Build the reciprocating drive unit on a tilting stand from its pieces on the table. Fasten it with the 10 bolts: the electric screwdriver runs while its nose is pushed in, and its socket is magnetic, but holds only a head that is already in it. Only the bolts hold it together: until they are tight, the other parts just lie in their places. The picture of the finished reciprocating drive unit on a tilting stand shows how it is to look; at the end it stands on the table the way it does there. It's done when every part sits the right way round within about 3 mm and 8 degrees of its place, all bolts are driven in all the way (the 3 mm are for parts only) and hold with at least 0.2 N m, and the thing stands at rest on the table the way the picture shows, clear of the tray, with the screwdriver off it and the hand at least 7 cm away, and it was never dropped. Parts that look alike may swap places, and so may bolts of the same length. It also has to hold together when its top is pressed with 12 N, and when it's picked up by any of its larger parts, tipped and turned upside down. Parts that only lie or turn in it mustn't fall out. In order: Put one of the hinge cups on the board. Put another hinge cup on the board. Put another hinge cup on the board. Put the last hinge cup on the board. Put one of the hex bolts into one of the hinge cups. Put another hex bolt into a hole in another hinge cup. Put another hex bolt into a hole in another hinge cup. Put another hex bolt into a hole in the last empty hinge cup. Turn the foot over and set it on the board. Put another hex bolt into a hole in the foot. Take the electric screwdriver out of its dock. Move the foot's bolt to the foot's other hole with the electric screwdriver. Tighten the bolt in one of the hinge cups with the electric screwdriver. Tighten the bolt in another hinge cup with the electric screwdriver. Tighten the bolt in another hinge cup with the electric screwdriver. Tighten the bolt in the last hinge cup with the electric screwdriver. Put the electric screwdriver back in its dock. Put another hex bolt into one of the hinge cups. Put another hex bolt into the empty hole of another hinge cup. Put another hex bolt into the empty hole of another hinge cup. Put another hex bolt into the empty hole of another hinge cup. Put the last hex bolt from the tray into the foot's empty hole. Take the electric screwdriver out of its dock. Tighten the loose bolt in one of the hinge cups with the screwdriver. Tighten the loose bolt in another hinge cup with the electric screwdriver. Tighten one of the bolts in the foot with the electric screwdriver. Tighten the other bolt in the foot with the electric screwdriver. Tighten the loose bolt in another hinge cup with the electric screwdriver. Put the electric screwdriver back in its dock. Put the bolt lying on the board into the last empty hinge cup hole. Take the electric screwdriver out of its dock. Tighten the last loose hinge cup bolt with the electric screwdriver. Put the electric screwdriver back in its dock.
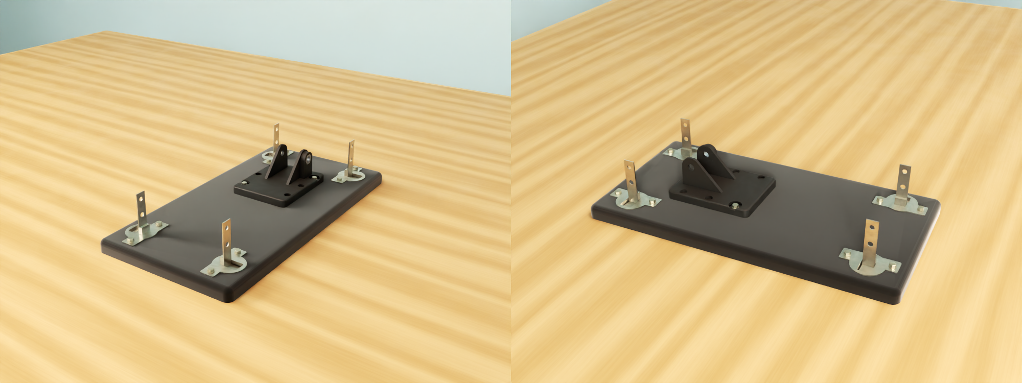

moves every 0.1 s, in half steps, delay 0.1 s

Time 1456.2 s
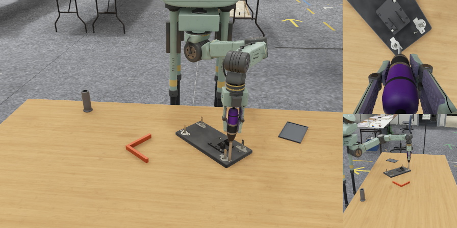C531 R557657494501600492600499500035e596611578

R505506548464500504500
R504510550462500503500e576510595
R503514548462500503500
R502514544467500502500
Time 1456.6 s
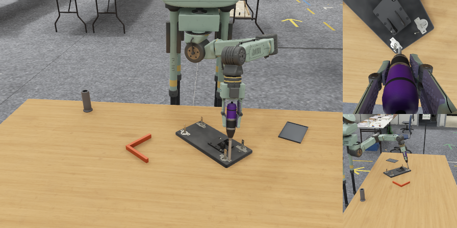C531 R558659505499592462600501500035e612613597

R502512535473500502500
R503506523485500502500e522512543
R501498513491500502500
R501494506
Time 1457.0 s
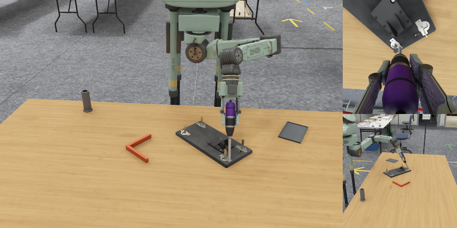C531 R558660509498588452600503500035e618617607

R500492502
hold
hold
R500498500
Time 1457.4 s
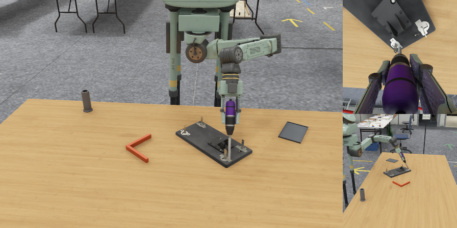C531 R558660509497588452600503500035e618616607

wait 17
R500492500
R500482502
R500468502
R501456502e495476503
